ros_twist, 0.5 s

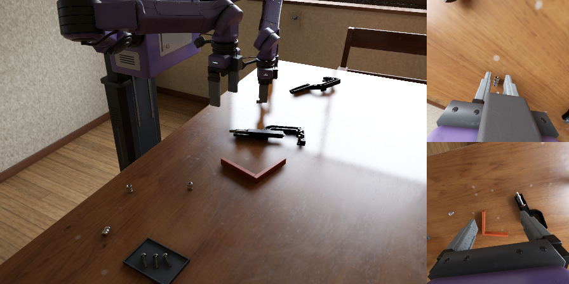R 440 -220 182, 0 0 -100, 0 100 0, 94. L 417 130 26, 0 0 -100, 46 -89 0, 30. Camera 874 -1033 600, -43 73 -53, 87 50 -1

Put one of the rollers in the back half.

right_twist: {linear: {x: 0.000, y: 0.000, z: 0.000}, angular: {x: 0.00, y: 0.00, z: 0.00}}
right_gripper: {position: 0.094}
left_twist: {linear: {x: 0.000, y: 0.001, z: -0.015}, angular: {x: 0.00, y: 0.00, z: 0.00}}
left_gripper: {position: 0.030}
